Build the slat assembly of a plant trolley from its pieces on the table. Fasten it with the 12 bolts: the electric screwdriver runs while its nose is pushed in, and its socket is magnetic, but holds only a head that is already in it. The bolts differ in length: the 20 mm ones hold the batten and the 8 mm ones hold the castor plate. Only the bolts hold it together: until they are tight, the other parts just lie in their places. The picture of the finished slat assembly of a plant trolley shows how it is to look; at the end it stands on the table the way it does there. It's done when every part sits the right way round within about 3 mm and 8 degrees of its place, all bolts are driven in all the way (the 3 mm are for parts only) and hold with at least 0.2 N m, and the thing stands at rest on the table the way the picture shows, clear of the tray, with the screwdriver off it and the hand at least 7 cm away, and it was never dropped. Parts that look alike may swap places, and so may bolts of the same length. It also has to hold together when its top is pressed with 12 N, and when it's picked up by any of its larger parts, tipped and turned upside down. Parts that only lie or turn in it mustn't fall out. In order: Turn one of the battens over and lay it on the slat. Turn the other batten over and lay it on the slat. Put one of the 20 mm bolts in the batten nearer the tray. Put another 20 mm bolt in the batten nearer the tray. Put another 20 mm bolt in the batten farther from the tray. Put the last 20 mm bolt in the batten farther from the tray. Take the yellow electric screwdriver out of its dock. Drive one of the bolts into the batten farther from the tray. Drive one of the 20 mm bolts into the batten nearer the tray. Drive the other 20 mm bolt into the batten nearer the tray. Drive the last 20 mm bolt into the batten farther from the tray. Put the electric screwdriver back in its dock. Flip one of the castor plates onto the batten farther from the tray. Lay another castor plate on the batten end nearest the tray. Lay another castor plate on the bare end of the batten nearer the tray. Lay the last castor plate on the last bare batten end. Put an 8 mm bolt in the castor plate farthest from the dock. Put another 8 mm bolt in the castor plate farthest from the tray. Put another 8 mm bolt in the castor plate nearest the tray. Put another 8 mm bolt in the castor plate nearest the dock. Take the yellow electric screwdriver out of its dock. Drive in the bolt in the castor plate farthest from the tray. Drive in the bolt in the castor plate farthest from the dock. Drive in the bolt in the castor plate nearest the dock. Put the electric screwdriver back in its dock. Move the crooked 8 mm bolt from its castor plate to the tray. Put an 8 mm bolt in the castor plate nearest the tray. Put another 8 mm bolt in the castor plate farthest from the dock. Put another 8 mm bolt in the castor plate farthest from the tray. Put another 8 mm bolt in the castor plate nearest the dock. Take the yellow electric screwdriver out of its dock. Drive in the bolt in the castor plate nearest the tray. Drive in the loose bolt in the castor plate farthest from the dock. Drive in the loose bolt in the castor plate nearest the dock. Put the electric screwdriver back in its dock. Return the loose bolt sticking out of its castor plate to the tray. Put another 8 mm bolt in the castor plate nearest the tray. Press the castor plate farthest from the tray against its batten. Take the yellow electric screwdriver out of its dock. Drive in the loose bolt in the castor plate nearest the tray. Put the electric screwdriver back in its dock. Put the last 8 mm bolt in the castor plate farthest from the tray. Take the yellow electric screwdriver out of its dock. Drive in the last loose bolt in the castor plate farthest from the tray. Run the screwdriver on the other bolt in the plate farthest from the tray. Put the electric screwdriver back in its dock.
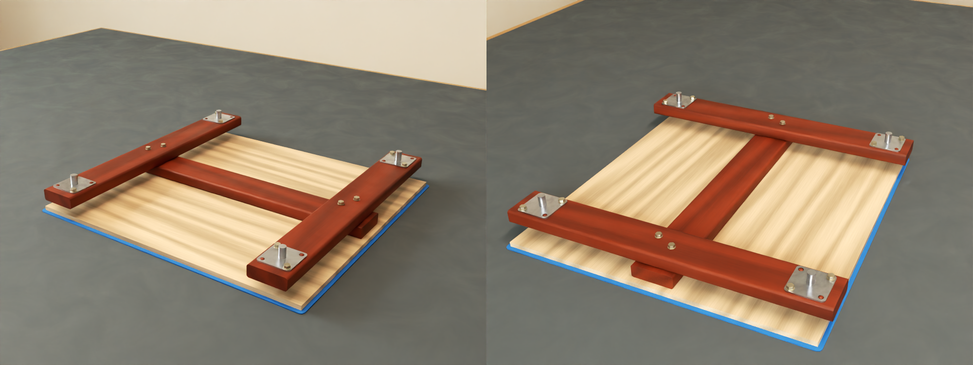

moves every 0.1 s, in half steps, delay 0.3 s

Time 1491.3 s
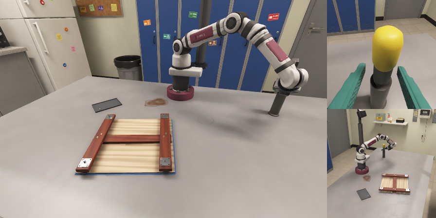C531 R639577414552550570580500440056

R500500500500500500460
R500500500500500500464
hold
hold
hold
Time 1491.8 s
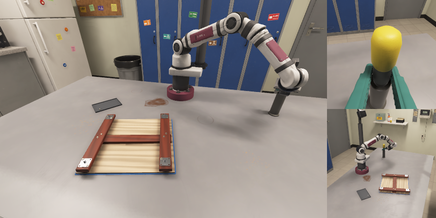C531 R639577414552550570580500440029

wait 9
R500492500
R500484500
R500468500
R500454500
R500442498
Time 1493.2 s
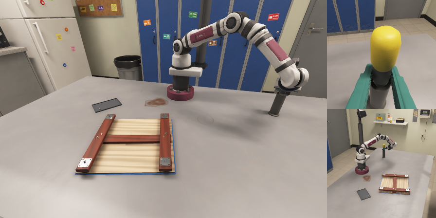C531 R639576414552550570580500440029

R500430498
R498424498
R498424498
R494426498
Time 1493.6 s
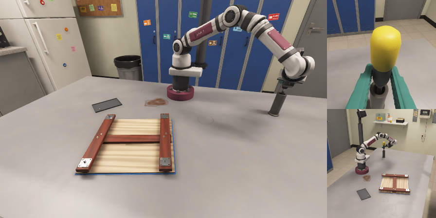C531 R639564414552550569580500440029

R488430497498498498500
R473444490492496499500
R455460481486494501500
R434476474480492503500
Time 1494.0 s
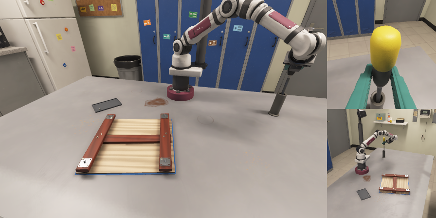C531 R638550414552550569580500440029

R418490470476490504500
R401504465472488506500
R389514464470484508500
R386514468471482510500
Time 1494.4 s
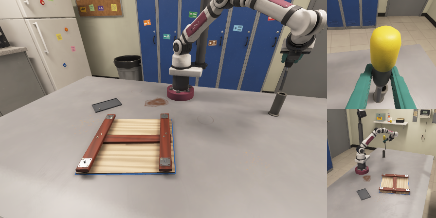C531 R627542409549559564582493444029

R386512472473482510500
R386510472475480512500
R388510472477480512500
R384512476479478513500
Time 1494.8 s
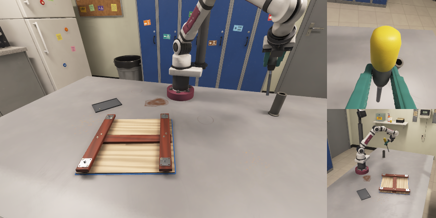C531 R604544402540574555588486455029

R380514480481478515500
R378512480485478517500
R380510480487478517500
R380510480489478517500
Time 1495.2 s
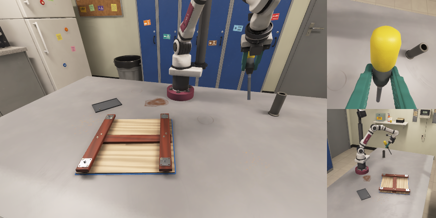C531 R576547397525586545595487472029

R380512480491476517500
R380512482495476518500
R381510484497476518500
R379508488499476518500
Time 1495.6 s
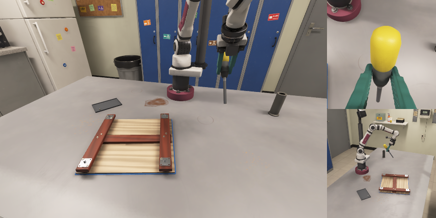C531 R551549393509591540599495488029

R377508492503476520500
R380512498507476520500
R384516502509476517500
R386514504511474517500
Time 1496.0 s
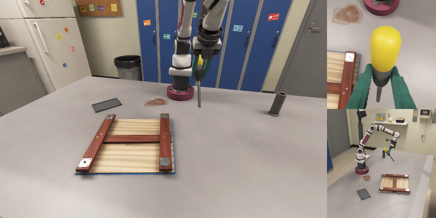C531 R528550391494592540600505502029

R386514504515474515500
R386512502519476515500
R384510502519476515500
R380510506521474513500
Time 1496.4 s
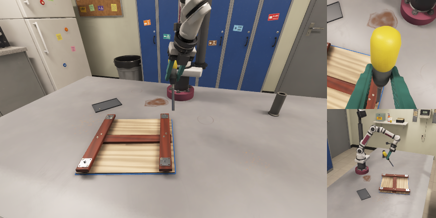C531 R504553391477587543597516521029

R378512510525474510500
R380514510527474510500
R382512510529474510500
R383512512531476508500
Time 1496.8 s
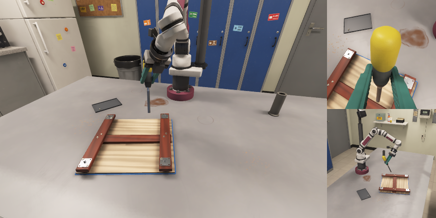C531 R479556393462578551590518539029

R383512516530478506500
R393516517528478504500
R409518516526480504500
R433518511520486503500
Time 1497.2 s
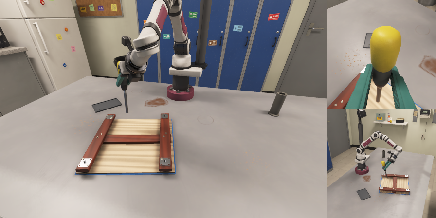C531 R451559396449562559580510558029

R452516507516490501500
R472514502
R486510499504496502500
R496506498
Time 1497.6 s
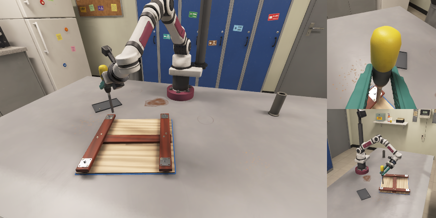C531 R436562399442552563574502567029

R498502500
hold
hold
hold
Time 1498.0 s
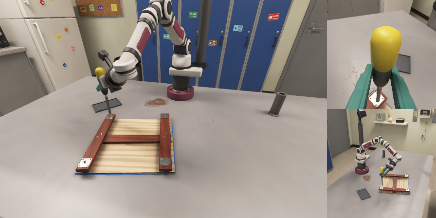C531 R434564399441551563573501568029

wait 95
R502500500
R506502496504500502500
R509504491506500506500
R509506487509500507500
R511508483511500509500
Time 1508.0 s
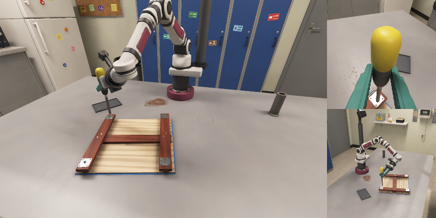C531 R434564399441550563573501568029

R513508481513500509500
R511508483511498509500
R507508489
R504508496502500504500
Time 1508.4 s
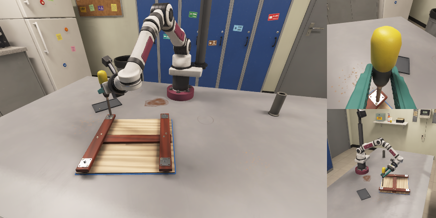C531 R437566396438541567573500568029

R502506498
R500504498
R500502498
R500502500
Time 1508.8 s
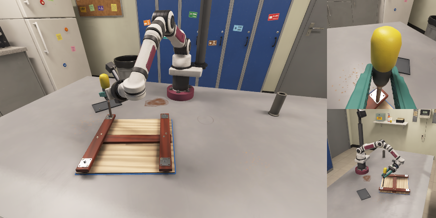C531 R438567394436537568573500568029

R500504500
hold
R502502500
R500504500
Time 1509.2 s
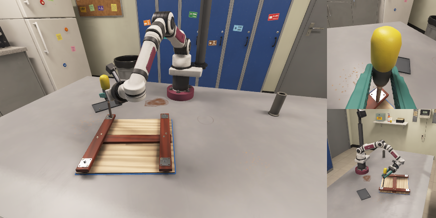C531 R438568394436537568573500569029

R500504500500500498500
hold
hold
hold
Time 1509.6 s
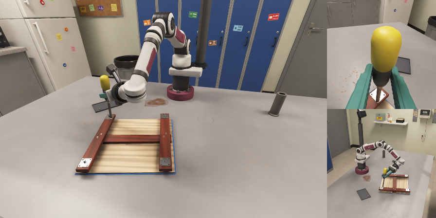C531 R438568394436536568573500569029

hold
hold
hold
hold
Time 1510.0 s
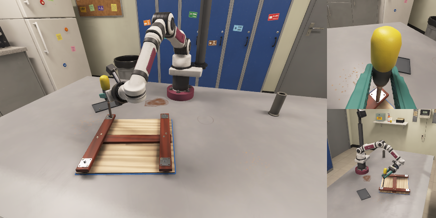C531 R438568394436536568573500569029

hold
hold
hold
hold
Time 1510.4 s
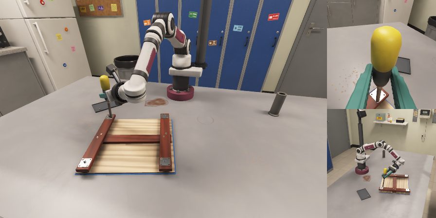C531 R438568394436536568573500569029

hold
hold
hold
hold
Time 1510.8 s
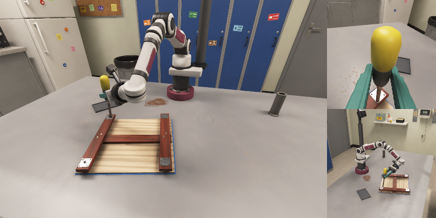C531 R438568394436536568573500569029

hold
hold
hold
hold
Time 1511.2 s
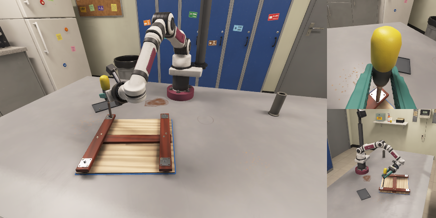C531 R438568394436536568573500569029

hold
hold
hold
hold
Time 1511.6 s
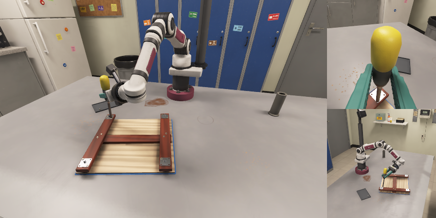C531 R438568394436536568573500569029

hold
hold
hold
hold
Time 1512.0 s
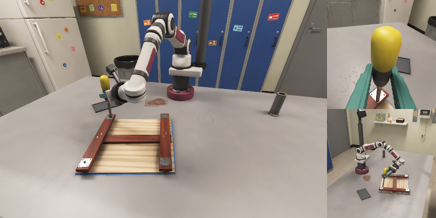C531 R438568394436536568573500569029

hold
hold
hold
hold
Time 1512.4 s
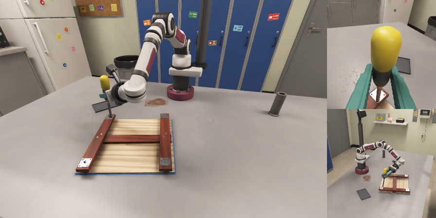C531 R438568394436536568573500569029

hold
hold
hold
hold
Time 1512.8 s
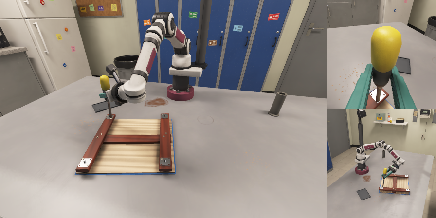C531 R438568394436536568573500569029

hold
hold
hold
hold
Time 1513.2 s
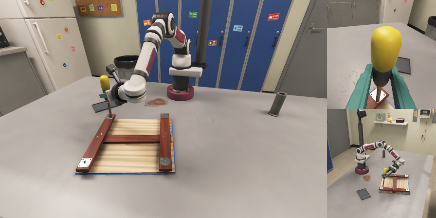C531 R438568394436536568573500569029

hold
hold
hold
hold
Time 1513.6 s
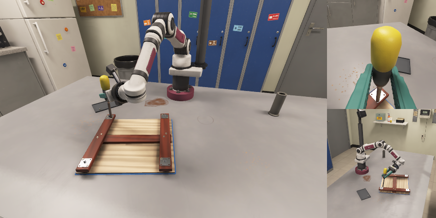C531 R438568394436536568573500569029

hold
hold
hold
hold
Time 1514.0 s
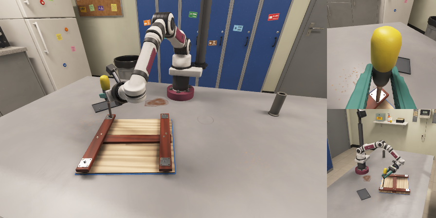C531 R438568394436536568573500569029

hold
hold
hold
hold
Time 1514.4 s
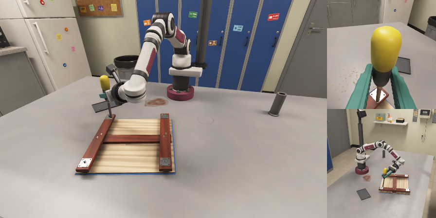C531 R438568394436536568573500569029

R500502502
hold
R500504502
R500504502
